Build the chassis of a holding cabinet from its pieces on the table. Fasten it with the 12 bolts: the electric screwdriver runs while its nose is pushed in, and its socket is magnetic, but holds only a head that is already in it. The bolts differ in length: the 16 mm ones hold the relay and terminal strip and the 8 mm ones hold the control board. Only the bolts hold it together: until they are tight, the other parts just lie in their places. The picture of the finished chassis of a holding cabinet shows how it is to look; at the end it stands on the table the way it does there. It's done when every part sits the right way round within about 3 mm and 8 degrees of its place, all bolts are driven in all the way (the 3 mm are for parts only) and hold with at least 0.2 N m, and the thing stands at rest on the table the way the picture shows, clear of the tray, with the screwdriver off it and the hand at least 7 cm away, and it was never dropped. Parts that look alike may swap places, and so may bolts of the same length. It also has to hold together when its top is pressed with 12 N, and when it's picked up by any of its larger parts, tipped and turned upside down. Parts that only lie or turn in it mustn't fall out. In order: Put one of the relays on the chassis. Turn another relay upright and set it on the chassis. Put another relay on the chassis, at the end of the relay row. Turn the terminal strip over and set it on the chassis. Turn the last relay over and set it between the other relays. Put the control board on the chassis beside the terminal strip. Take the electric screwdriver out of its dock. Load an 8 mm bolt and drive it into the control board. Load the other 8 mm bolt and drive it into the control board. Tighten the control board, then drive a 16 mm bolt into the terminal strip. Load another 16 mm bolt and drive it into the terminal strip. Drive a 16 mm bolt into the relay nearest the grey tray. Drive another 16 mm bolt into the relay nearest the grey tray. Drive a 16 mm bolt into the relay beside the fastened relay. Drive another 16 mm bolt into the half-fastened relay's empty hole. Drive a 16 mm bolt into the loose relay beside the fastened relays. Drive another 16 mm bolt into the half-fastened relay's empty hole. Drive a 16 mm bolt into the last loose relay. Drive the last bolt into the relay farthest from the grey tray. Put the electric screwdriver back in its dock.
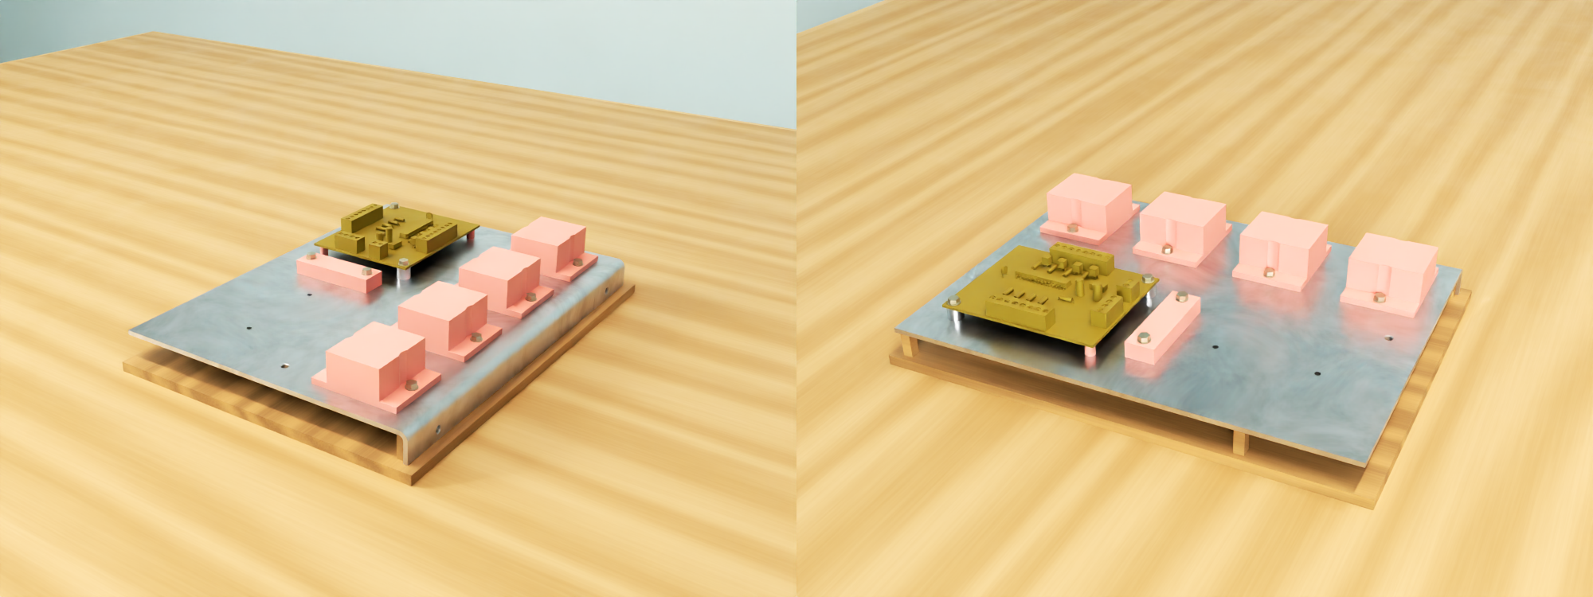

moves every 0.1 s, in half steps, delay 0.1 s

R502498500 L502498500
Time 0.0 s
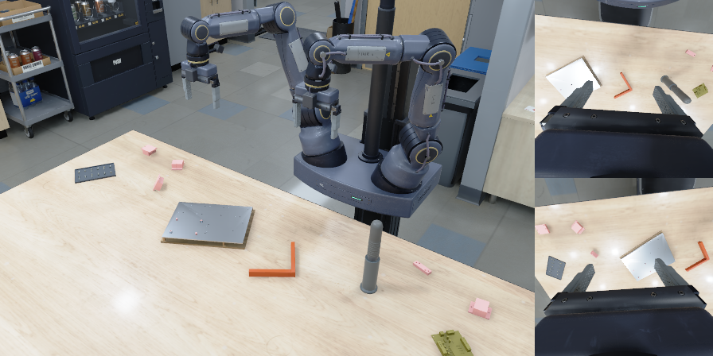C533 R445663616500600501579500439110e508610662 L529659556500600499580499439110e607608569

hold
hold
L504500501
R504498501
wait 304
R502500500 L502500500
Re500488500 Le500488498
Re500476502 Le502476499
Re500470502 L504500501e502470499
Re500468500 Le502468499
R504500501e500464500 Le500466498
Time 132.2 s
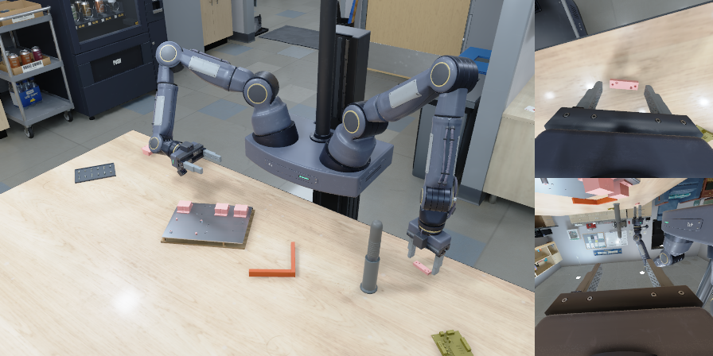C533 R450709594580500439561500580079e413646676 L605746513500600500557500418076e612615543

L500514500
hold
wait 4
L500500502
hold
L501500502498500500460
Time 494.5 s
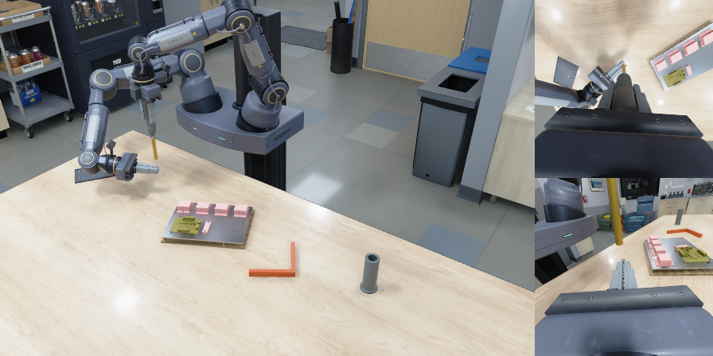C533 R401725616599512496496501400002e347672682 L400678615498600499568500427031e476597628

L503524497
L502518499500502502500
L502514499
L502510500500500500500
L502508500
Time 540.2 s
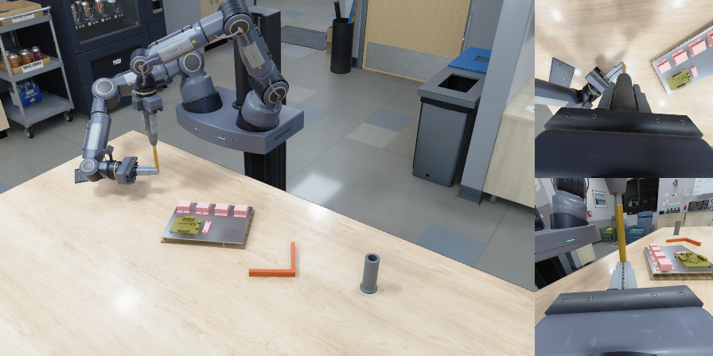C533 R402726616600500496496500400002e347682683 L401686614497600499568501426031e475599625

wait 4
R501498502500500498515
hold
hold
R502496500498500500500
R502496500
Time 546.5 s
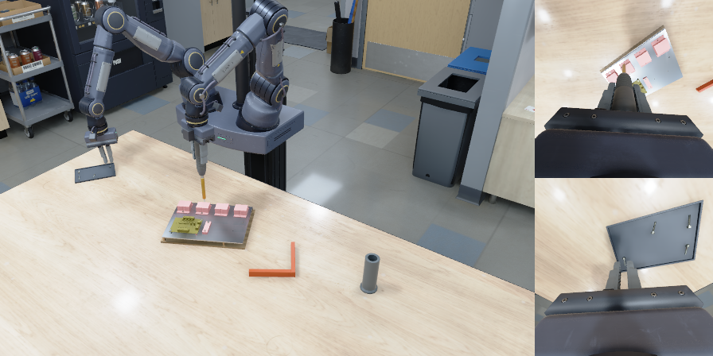C533 R344744661509600502402509484011e361617693 L443699585497600498568501426031e499597622

R500524500 L501514504
R502516500 L503510505
R503508503500500500500 L503506505
L501506502
L500504500
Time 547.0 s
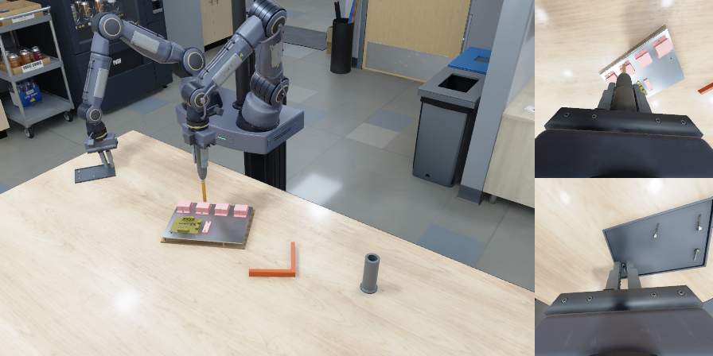C533 R344749661512599501402512486011e358622692 L443703586497600498568501426031e498598621

hold
L501496502
R500498502500500500496
hold
L501498502
R502500500500500500497
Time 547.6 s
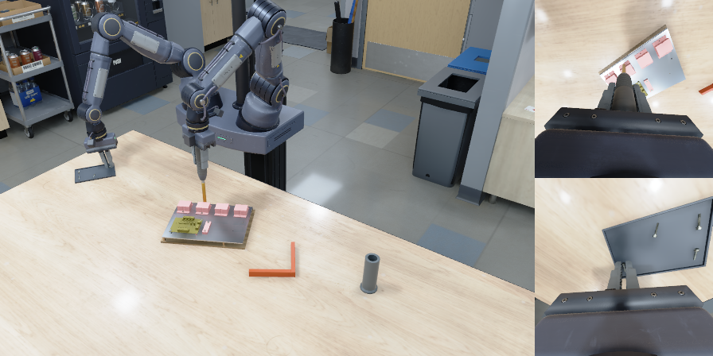C533 R344748661512599502402513486006e358622692 L443703586497600498568501426031e498598620

hold
hold
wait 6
R502498500 L501500502
L501504502
R498496500 L502506500
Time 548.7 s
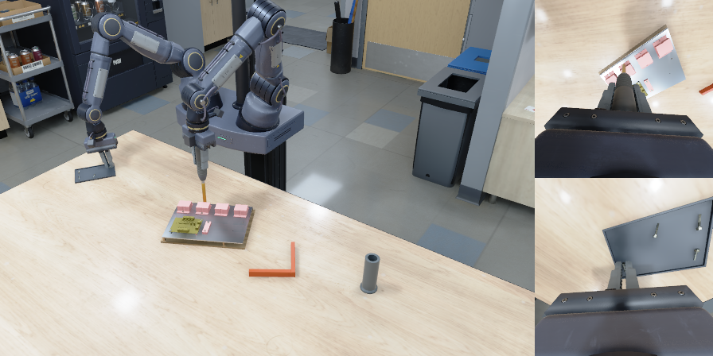C533 R344748661512599502402513486006e358622691 L443704586497600498568500426031e498598620

R492496498 L502506500
R488496497 L501506502
R490500498 L501510502
L501510502
R500500500500500500505
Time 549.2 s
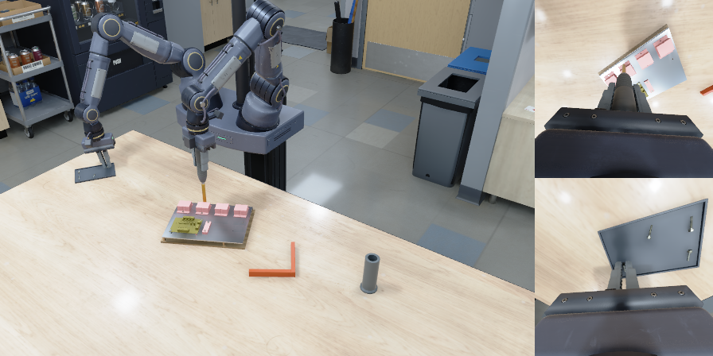C533 R342748660513599502402513486006e357623692 L443705586497600498568500426031e497598619

R502500499500500500504
R502500500
L502506500
hold
hold
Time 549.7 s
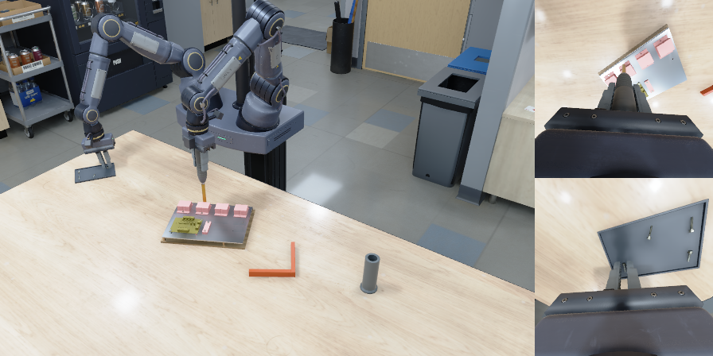C533 R342749660513599502402513486010e357623691 L443705586498600498568500426031e497599619

hold
hold
hold
hold
hold
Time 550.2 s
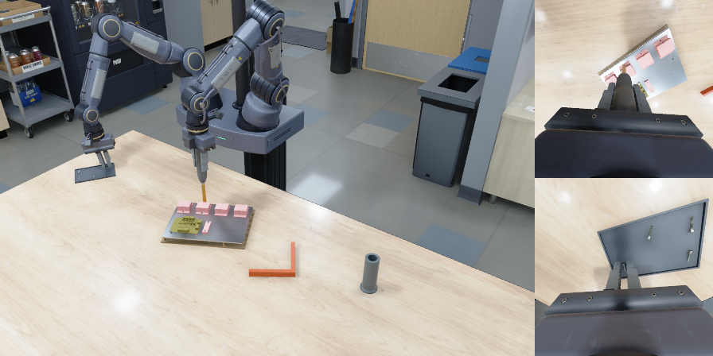C533 R342748660513599502402513486010e357623691 L443705585498600498568500426031e497599619

hold
hold
hold
hold
hold
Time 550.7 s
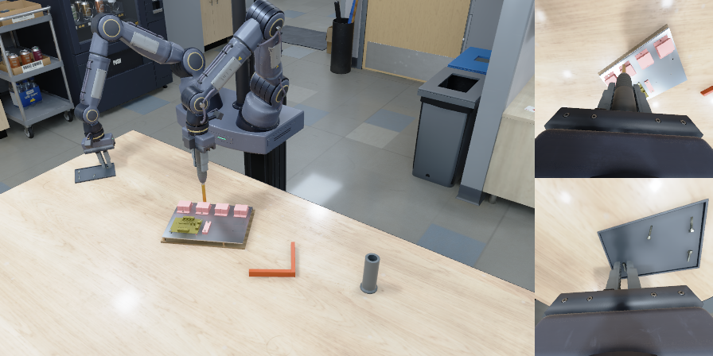C533 R342748660513599502402513486010e357623691 L443705585498600498568500426031e497599619

hold
hold
hold
R501500502500498502500 L503506503
R501500502499496506500
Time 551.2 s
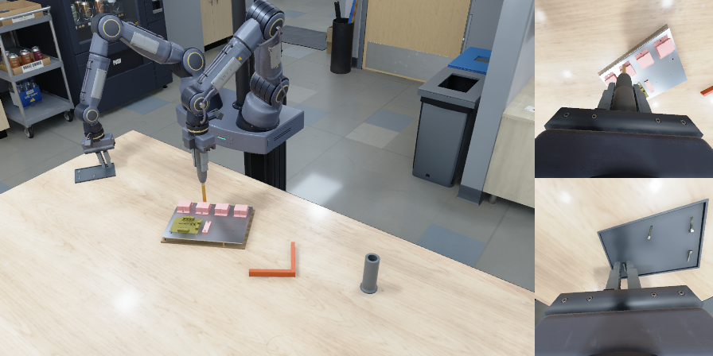C533 R342749660512599502402513486010e357623691 L443706586498600498568500426031e497599619

R499498504498490510500 L504506501
R498498508497484512500 L504508501
R496498509497484514500
R498502508497488512500
R499502504498492508500 L501506502
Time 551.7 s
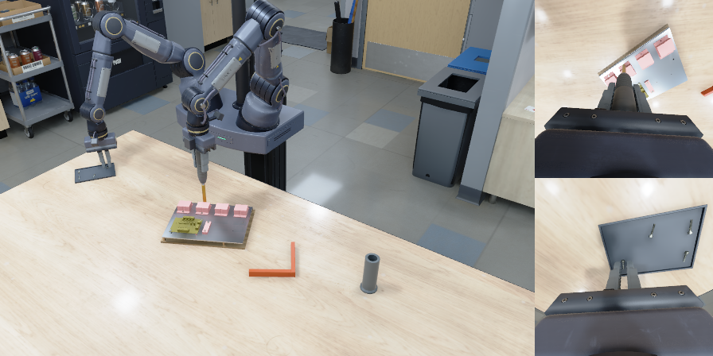C533 R341749661503600500403502475010e360621690 L443706586497600498568501426031e497599619

R500502502
R500502500
hold
hold
L502508500
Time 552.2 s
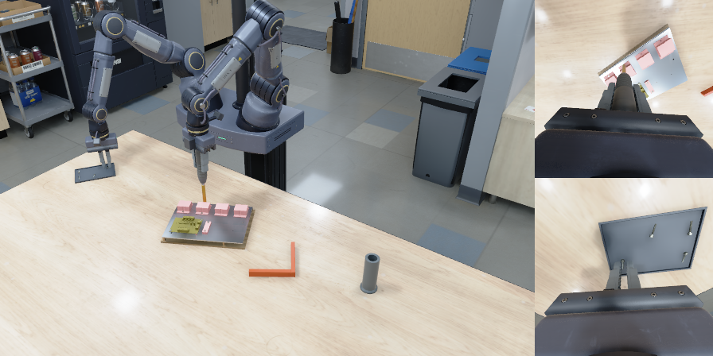C533 R341749662500600500404500472010e361620689 L443706586497600498568500426031e496599619

hold
hold
hold
hold
hold
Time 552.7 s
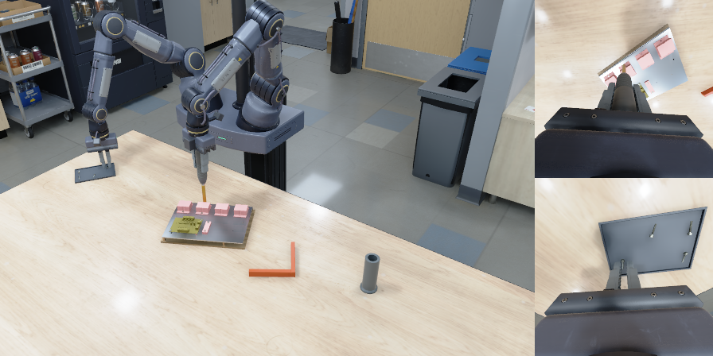C533 R341749662500600500404500472010e361620689 L443706585497600498568501426031e496599618

hold
L503506503
hold
hold
hold
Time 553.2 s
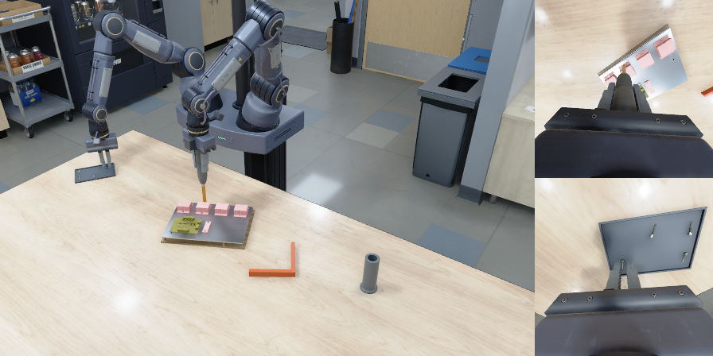C533 R341749662500600500404500472010e361620689 L443707586497600498568500426031e496599619

L501506502
hold
hold
hold
hold
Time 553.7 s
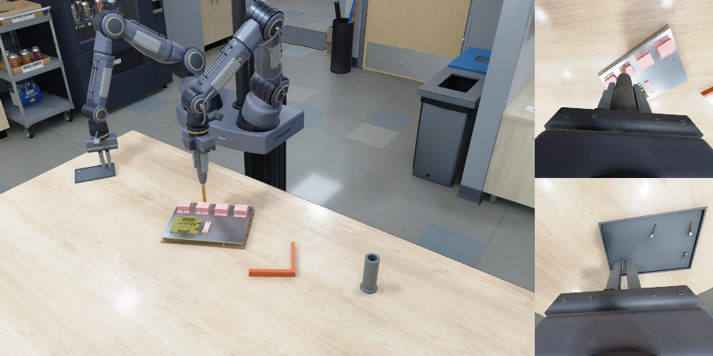C533 R341749662500600500404500472010e361620689 L443707586497600498568500427031e496599619

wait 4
R500502500500500500490 L504504501502498500500
L504500501502496500500
L505496503500494500500
L503496503500494498500
L503496503500496498500
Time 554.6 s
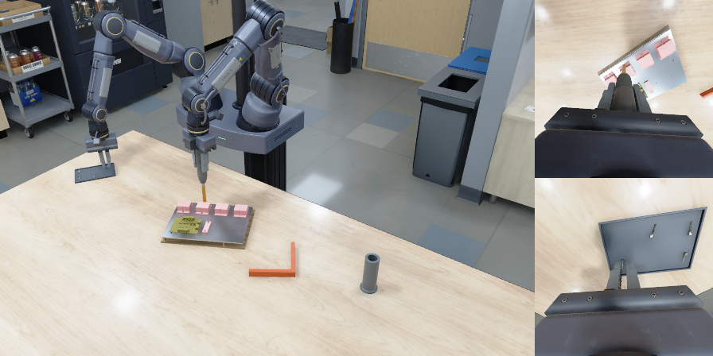C533 R341749662500600500404500472003e361620689 L443706586497600498570501428031e497599619

R501502502 L503494503
L503490503
L502488500
L502490500
L500494502
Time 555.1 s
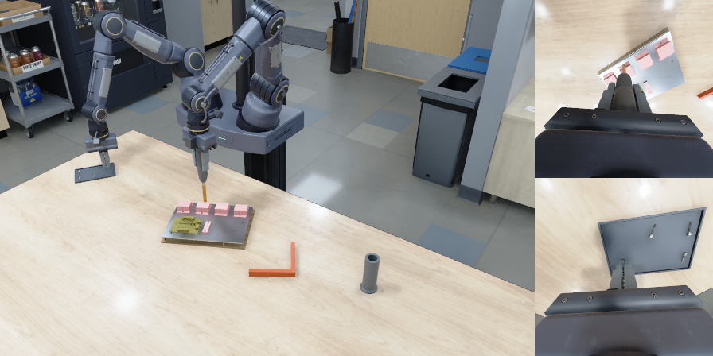C533 R341749662500600500404500472002e361620690 L443705586498600498571501430031e497598620

hold
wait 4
R501498502 L502496500
R501492502 L502492500
R504482499500498498500 L501488502
R512470494499494494500 L501484502
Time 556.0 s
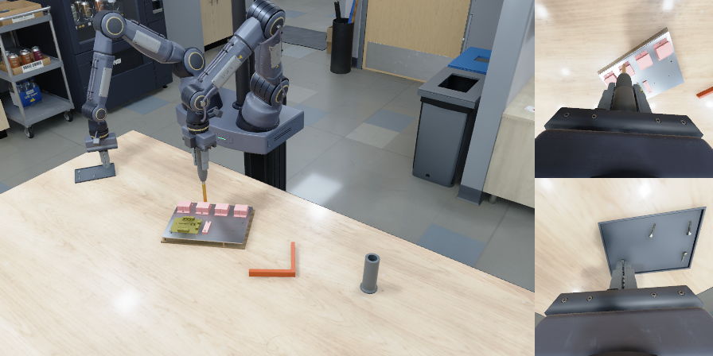C533 R341749662500600500404500472002e361620690 L443704585498600498571500430031e497598620

R526464486497488485500 L499478504
R543464473493480476500 L497472505
R559468458492470465500e467516535 L489468510
R572474445488462454500 L479466518
R584480439482456446500 L463464528
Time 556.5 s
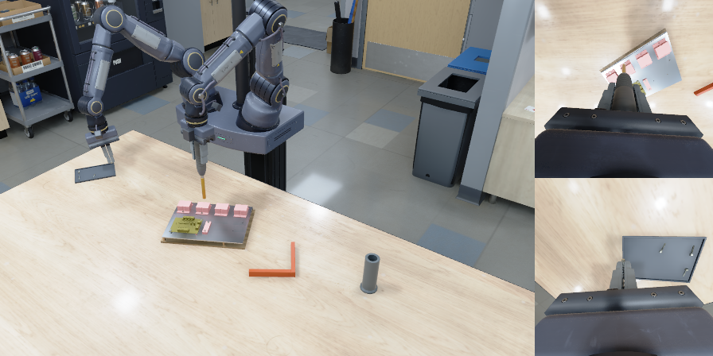C533 R350740656518598498411515457002e358618697 L442698586498600498571500430031e499596622

R589482436474454443500 L446464537500502502500
R589482436470456442500 L434462544
R584480438466460443500 L431462550500502500500
R585476436462464444500 L428462553
R589474435458466443500e472610479 L426462555500504500500
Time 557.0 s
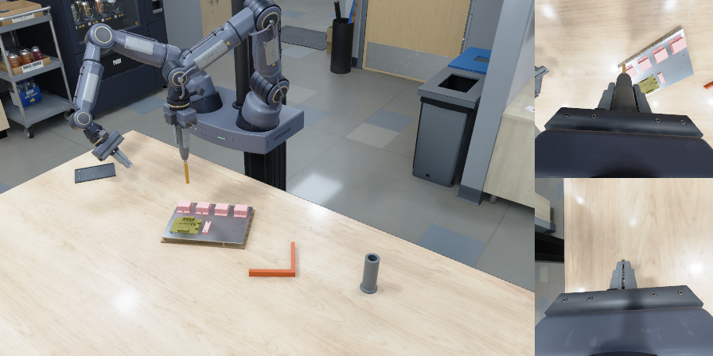C533 R372735638566575495452537421002e346637697 L427688597498600498570501429031e493595625

R591474437455472444500 L428464553
R588476440453478446500 L430464554500502502500e459508501
R578476446456482451500 L435466549500502502500
R562480455464486461500 L446474539
R545484467474492471500 L460482530502502500500
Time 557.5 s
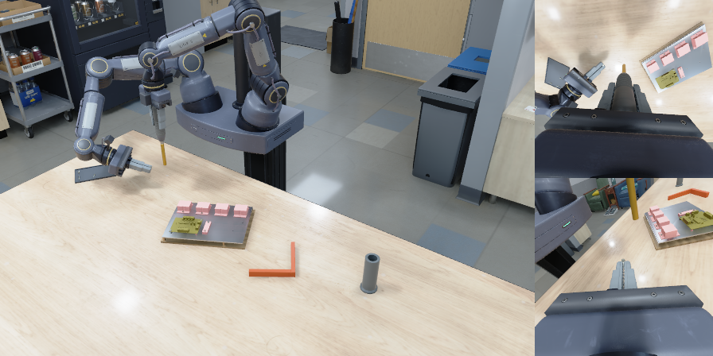C533 R395728622595530494490514401002e343667690 L407679611497600498568500427031e482596626

R530490478482496479500 L475488521
R515494489490498489500 L489492512
L497494505
R504498501
R504500501500500500500
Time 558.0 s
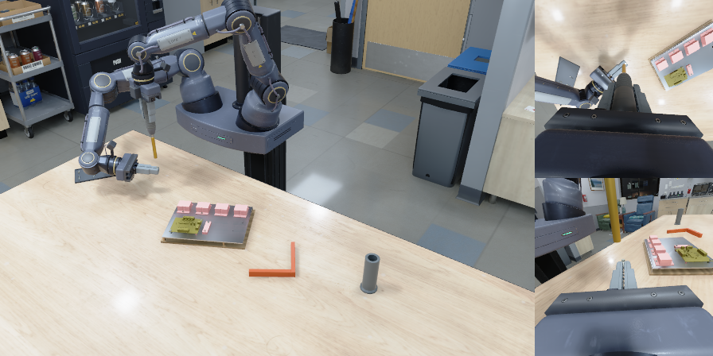C533 R401726616599513496496500400002e345677685 L400676615497600499568501426031e477597627

R502500500
hold
hold
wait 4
L504504499
L505514497
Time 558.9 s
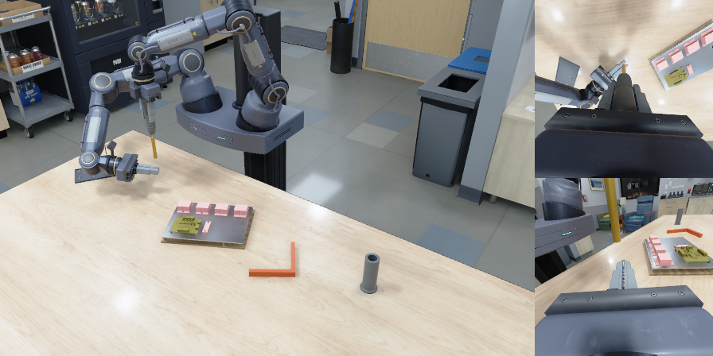C533 R402726616599513496496500400002e346677685 L400677615497600499568501426031e477597627

L505522495
L506526493
L503524495
L504520499
L502512500
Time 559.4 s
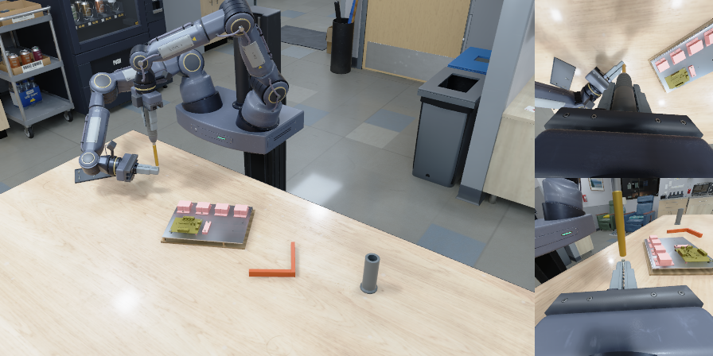C533 R402726616599513496496500400002e346677685 L401684614497600499568501426031e476598626

L502508500
L501506502
L501508502
L501510502
L501510502
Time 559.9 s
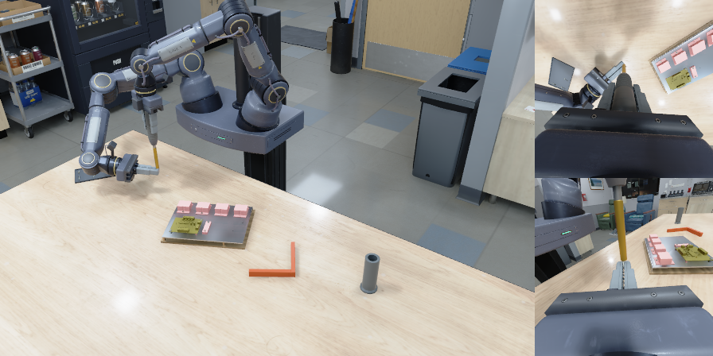C533 R401727616599513496496500400002e346677685 L401686614497600499568501426031e475599625

L501508502
L503508503
R502492500499500494500
R503492503498500489500
R503494503499500487500
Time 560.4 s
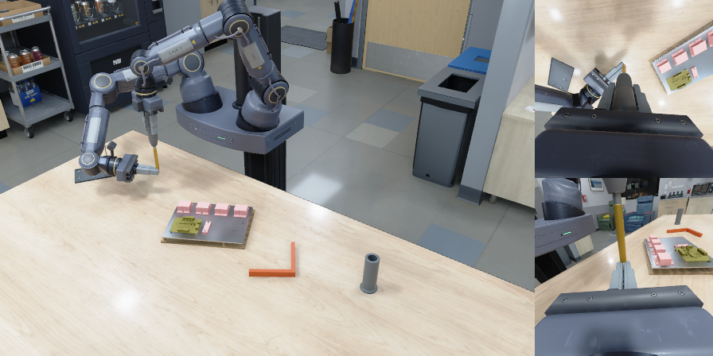C533 R402726616599511496496500400001e346677685 L401687614497600499568501427031e474599625

R502494500499500487500
R502492500499498487500
R501492502499498487500
R501492502500500490500
hold
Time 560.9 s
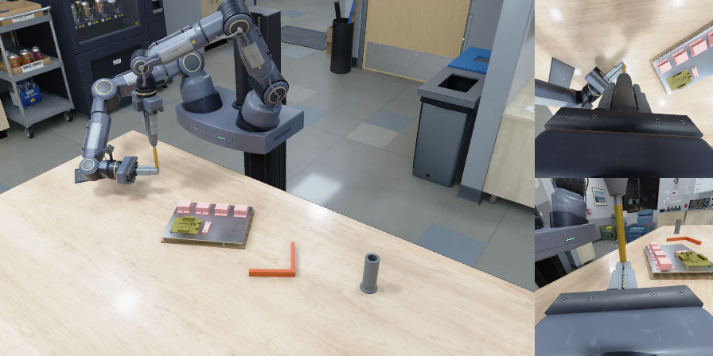C533 R402726616600501496496500400002e347683684 L401687614497600499568501426031e475599625

L504502501
L504498501
L504498501
hold
hold
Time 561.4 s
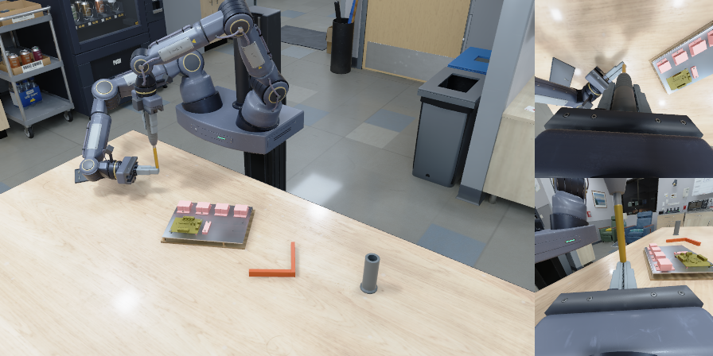C533 R402726616600500496496500400001e347683685 L401686614497600499568502426031e475599625

hold
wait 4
R502498500498500500516
hold
hold
hold
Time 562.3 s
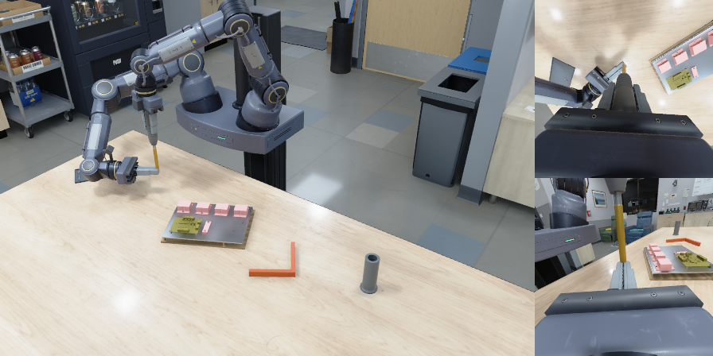C533 R402726616600500496496500400001e347683685 L401686614497600499568501426031e475599625

hold
R501498502
L502496500
hold
hold
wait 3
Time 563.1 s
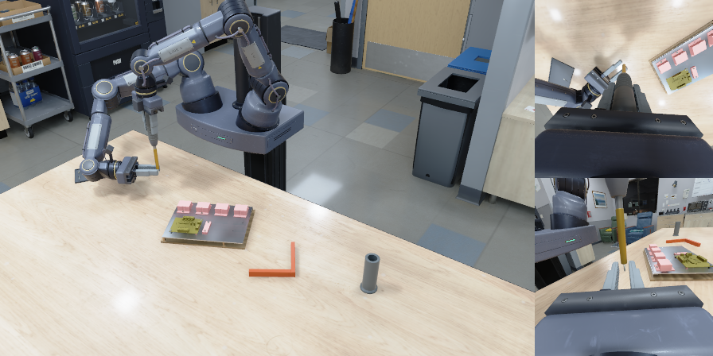C533 R402726616600500496496500400017e347683685 L401686614497600499568501426031e475599625

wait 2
R498498501 L501494502
R491500502 L501492502
R479502503494498507500 L501486502
R468504507489498514503 L501480502
R456504514480496524500 L507478497
R441508523469492536497 L516476493
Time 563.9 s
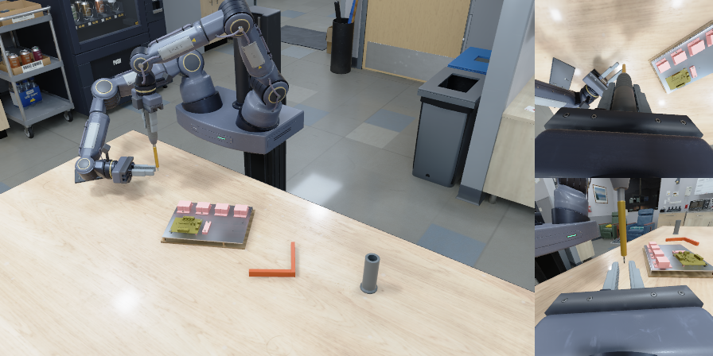C533 R397726617600505496497495400017e346682685 L401684614497600499568501426031e475598626

R432508529460488546500e482446526 L528482484
R424510534454484555492 L541490473
R424512536454478557500 L556500462
R421514539455472561500 L573508449
R419512539457466562500 L583516441
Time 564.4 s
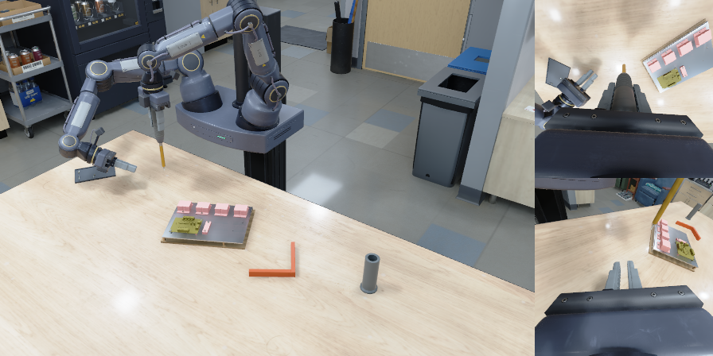C533 R377729625589546499519462410012e341666693 L409681608497600499568501426031e483596625

R413510537459460562500e498432536 L584520439
R411510537465456564500 L581520443
R409510536469452563503 L581518445
R414506535478452559500 L581514445498500500500
R416506534483452556500 L581514445
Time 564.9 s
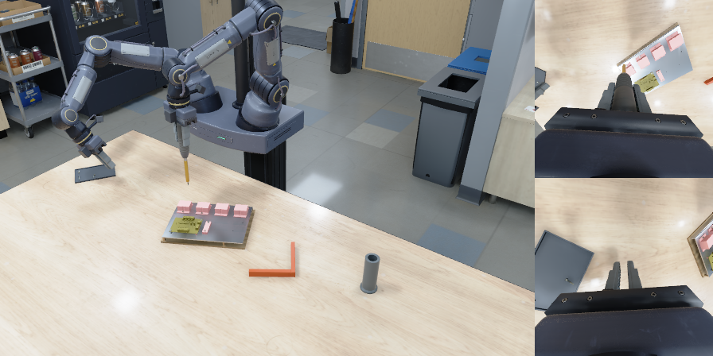C533 R353733634548588501573461445012e341646703 L431687592497600499568501426031e497595624

R425508530488454551495e510462517 L579516444
R438516527492460543500 L577518444
R454522520496470534500 L562518453
R467524517497478524500 L551518465
R483522510499490512500 L533516481
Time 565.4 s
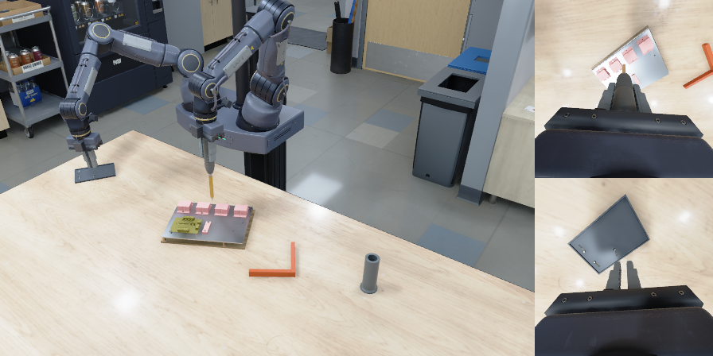C533 R334737642505600501598495483010e343636706 L452693577497600498568501426031e505596623

R494518507 L519512490
R501510502500500502500 L507504496
R501504502
hold
hold
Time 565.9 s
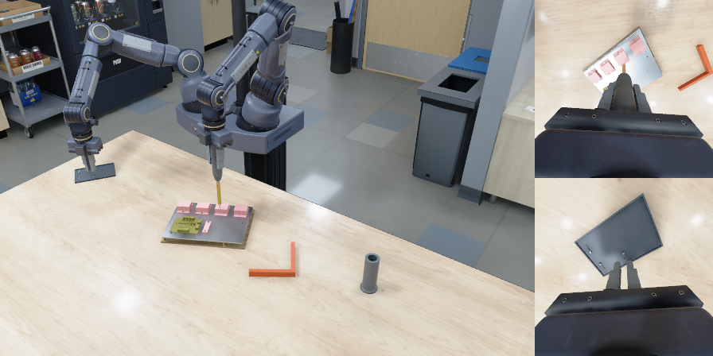C533 R331741643500600501599501487010e343637706 L457696573497600498568501426031e506597622

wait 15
R501500502500498498500 L502500500
R503502505499492496500 L504504499
R503506507498488491500 L505512497
R504514511499484485500 L502520499
R503522513500480484500 L502524500
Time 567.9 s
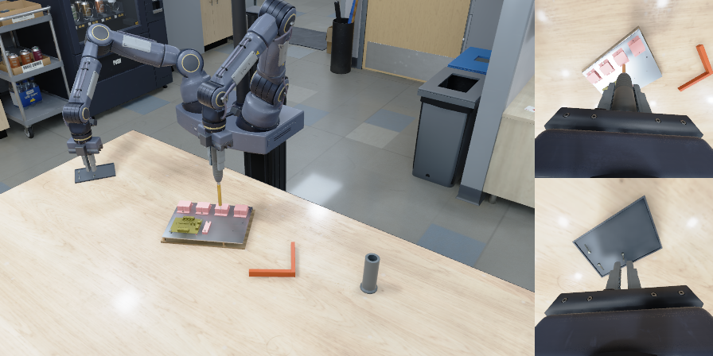C533 R332742643503600500600497492010e342639707 L457697573497600498568501426031e505597621

R503526507498486489500 L501520502
R503526505499494496500 L501514502
R501518502 L501508502
R500508502 L500508502
R501502502
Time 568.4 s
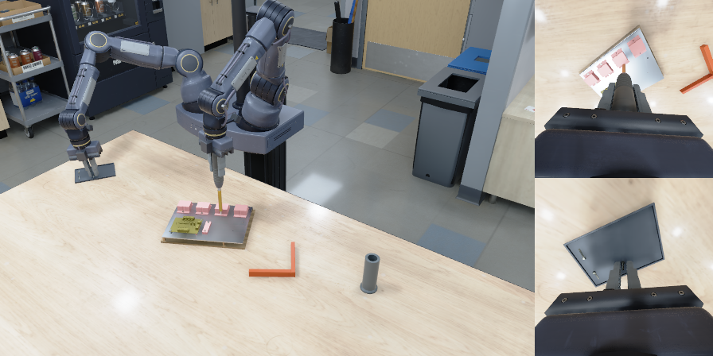C533 R332748645512599501599488503010e340646708 L457702573497600498568500426031e504598619

L500506502
hold
hold
R501498502500498500496
hold
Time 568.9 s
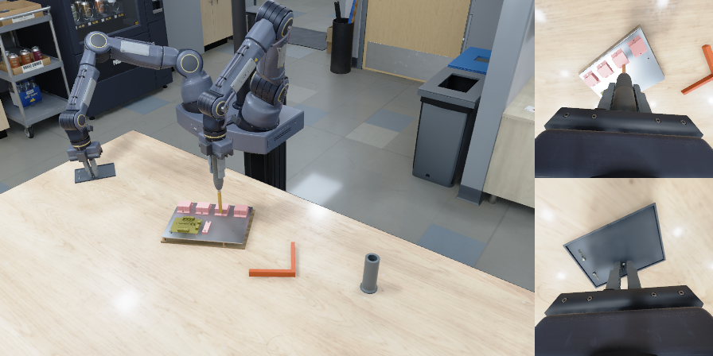C533 R332749645512599501599488502010e340646708 L457704573497600498568500426031e504599618

hold
hold
R500500500
hold
R502500500500502500497 L502498500
hold
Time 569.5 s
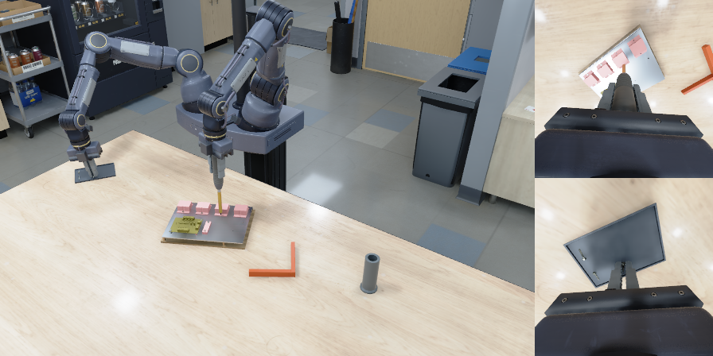C533 R332749645512599501599488503006e340646708 L457703573497600498568500426031e504599618

hold
R501500502500498500506
hold
hold
hold
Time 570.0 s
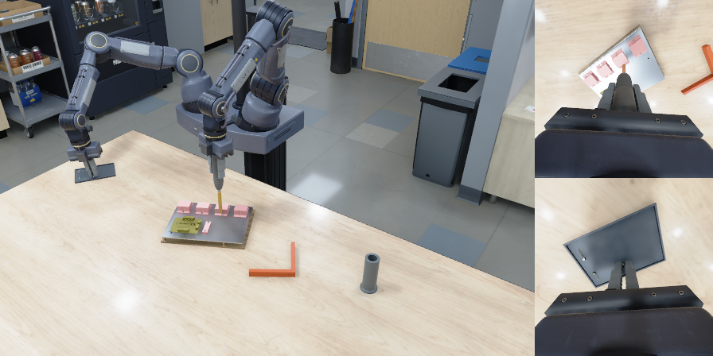C533 R332749645512599501599488503006e340646708 L457704572497600498568501426031e504599618

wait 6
R502498500 L501498502
R500498500 L501502502
R500496502 L502504500
R499496504 L502504500
R501496506 L502506500
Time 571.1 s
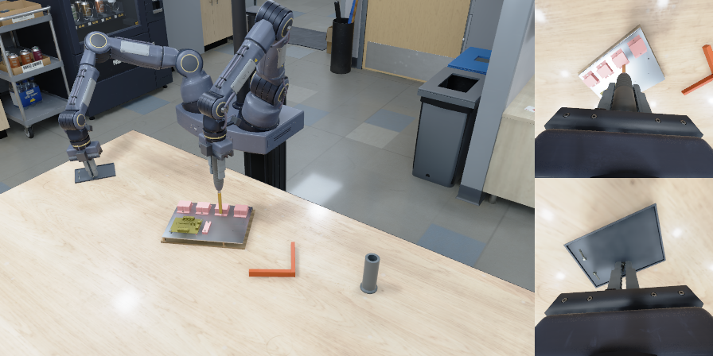C533 R332748645512599501599488503006e340646708 L457704572497600498568501426031e503599618

R501498504 L502508500
R501500502 L502508500
R501502502
R501500502500500500515
R500500500500500500504
